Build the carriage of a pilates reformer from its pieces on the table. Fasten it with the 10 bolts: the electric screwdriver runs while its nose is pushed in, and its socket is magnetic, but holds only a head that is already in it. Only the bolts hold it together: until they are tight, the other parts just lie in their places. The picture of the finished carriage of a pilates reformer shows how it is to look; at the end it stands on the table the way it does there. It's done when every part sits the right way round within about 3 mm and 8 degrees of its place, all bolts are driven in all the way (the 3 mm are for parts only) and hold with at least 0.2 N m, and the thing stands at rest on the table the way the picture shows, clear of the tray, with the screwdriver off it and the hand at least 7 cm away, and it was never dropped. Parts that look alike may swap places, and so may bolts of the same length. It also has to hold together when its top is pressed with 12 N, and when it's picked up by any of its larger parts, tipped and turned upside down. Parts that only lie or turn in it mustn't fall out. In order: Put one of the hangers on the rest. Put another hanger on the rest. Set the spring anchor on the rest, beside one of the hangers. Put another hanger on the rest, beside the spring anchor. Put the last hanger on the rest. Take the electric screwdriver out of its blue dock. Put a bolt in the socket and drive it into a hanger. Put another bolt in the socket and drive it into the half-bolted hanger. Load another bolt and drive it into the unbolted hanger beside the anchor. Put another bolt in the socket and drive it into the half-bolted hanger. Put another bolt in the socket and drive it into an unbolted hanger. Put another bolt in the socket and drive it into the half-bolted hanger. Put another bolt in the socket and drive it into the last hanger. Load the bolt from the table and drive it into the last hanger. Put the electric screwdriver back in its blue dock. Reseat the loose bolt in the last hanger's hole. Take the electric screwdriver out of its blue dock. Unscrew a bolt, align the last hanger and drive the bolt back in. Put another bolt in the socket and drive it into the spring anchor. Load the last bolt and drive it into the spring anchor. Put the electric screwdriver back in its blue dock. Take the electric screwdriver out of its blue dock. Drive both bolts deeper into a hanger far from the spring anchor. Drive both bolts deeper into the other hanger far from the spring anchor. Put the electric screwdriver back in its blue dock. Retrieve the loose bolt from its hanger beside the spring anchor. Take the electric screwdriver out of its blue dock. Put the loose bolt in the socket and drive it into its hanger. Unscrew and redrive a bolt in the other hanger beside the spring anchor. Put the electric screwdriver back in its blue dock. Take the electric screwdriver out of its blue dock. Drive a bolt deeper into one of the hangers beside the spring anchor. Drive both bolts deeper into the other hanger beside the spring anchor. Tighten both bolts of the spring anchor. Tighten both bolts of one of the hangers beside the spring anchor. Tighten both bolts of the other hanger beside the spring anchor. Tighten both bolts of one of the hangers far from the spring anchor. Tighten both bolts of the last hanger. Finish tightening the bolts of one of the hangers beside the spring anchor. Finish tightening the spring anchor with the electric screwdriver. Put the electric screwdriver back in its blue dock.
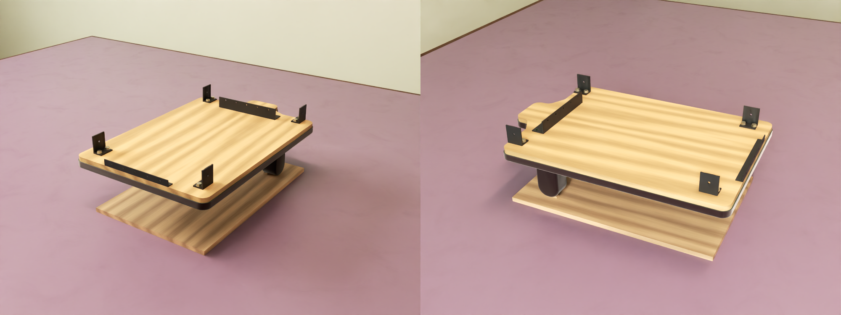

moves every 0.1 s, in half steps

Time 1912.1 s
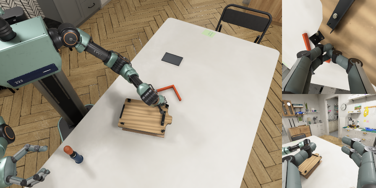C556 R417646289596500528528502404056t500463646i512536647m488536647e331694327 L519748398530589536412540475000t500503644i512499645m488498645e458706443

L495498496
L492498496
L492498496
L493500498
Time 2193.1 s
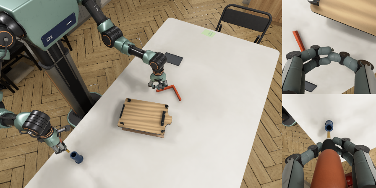C556 R398708322498600499548500412019t500480645i512515646m488516646e327669348 L516734418504600501400504493000t500507628i512497630m488497630e451674467

Rm500474486 B504514500
B508527500
B512539500
B515549500
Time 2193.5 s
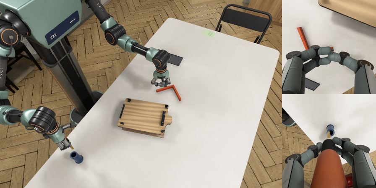C556 R404708328498600499548500412019t500480645i512515646m488516646e335670355 L523734424504600501400504493000t500507628i512497630m488497630e459674474

B518556499
B520562499
B520565499
B520565500
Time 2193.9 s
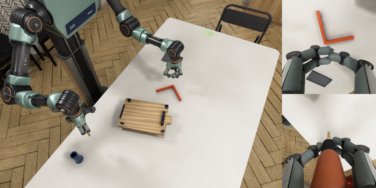C556 R425708346498600499548500412019t500480645i512515646m488516646e353669372 L543734441504600501400504494000t500507628i512497630m488497630e478674490

B519563500
B518557500
B516552500
B513541499
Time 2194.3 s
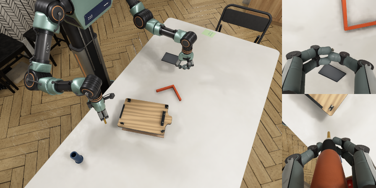C556 R444708363497600499547500412019t500480645i512515646m488516646e372669389 L562735458503600501400504494000t500507628i512497630m488497630e497674507

B510531500
B506519500
hold
hold
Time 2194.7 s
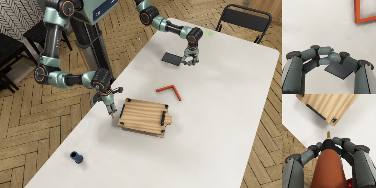C556 R451708369497600498547500412019t500480645i512515646m488516646e379669395 L569735464503600501400503494000t500507628i512497630m488497630e504674513

hold
hold
hold
hold
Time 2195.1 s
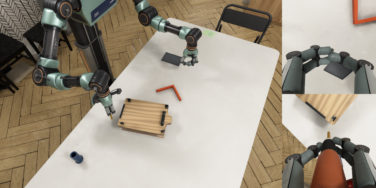C556 R449708368498600499547500412019t500480645i512515646m488516646e379669395 L568734463504600501400504494000t500507628i512497630m488497630e503674513

hold
hold
hold
hold
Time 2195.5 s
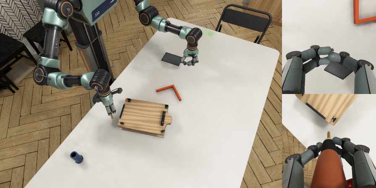C556 R450708368498600499547500412019t500480645i512515646m488516646e379669395 L568734463504600501400504494000t500507628i512497630m488497630e503674513

hold
hold
hold
Ri500474487
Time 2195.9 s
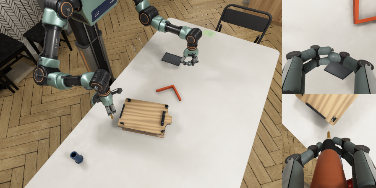C556 R450708368498600499547500412019t500480645i512515646m488516646e379669395 L568734463504600501400504494000t500507628i512497630m488497630e503674513

hold
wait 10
R505496506500504497500 L494500499497500502500
R514496512502510496500 L488504491492498506500
R532496523506520491500 L476512478485496513500
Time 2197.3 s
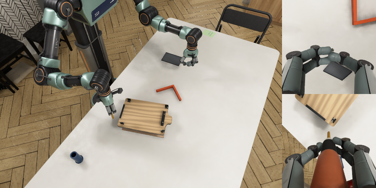C556 R451708369499600500545500411019t500480645i512515646m488516646e380670395 L567735462502600499400502493000t500507628i512497630m488497630e504674513

R552498534511534484500 L461518464475494521500
R570496540515544479500 L449520451466492528500
R582492547518550477500 L439520441459488535500
R588488552522554476500 L433514433454482542500
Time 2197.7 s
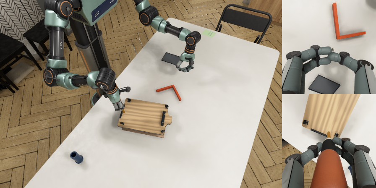C556 R465708377513599508518505402019t500480645i512515646m488516646e388677400 L557739452484596477402481489000t500507628i512497629m488497630e504675515

R588484552526554478500 L434504432452478546500
R590486548530552483500 L439496438453476544500
R597490540532550489500 L450490445457476542500
R601496532532544493500 L464488462466478535500
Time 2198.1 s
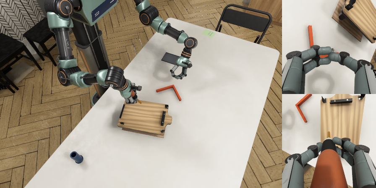C556 R485706386529594519483525405019t500480645i512515646m488516646e402684406 L545739438464576446415449485000t500507628i512497629m488497630e504676517

R603500528534538499500 L479486475478484524500
R599502529534532505500 L489490488488492514500
R599500536532528506500
R594496547530522507500
